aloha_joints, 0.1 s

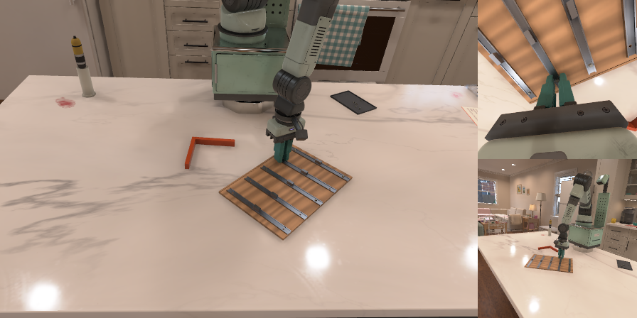R joints -33 55 -18 123 78 15 98, 359 80 25, 0 0 -100, 45 -89 0, 12. Camera 1155 -93 649, -78 5 -62, 3 100 4
[-0.569, 0.964, -0.311, 2.142, 1.358, 0.261, 1.708, 0.13]

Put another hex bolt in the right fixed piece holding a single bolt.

[-0.572, 0.962, -0.314, 2.143, 1.355, 0.263, 1.712, 0.13]
